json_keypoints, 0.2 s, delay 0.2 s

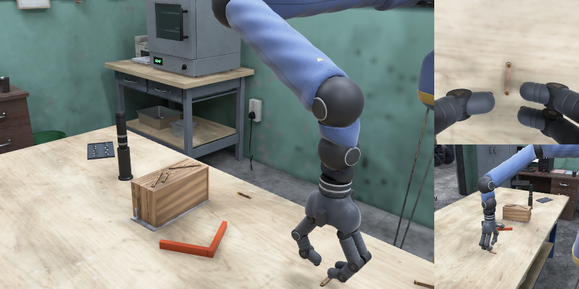R 656 -24 40, 0 1 -100, -19 98 1, 25, tips 0 -24 159, 15 23 160, -15 23 160. Base. Camera 1244 434 593, -53 -77 -37, -83 56 0
{"arm": {"points": [656.4, -25.3, 160.2, 660.7, -46.5, 40.0, 651.9, -2.3, 40.3], "thumb": [0.0, -24.3, 158.8], "index": [15.2, 23.3, 160.3], "middle": [-15.2, 23.4, 160.3]}, "base": [0.0, 0.0, 0.000]}

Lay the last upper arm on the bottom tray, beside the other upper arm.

{"arm": {"points": [644.9, -28.8, 131.1, 648.0, -42.0, 10.6, 641.2, -7.9, 11.7], "thumb": [0.0, -21.0, 158.8], "index": [15.2, 17.1, 160.3], "middle": [-15.2, 17.3, 160.3]}}
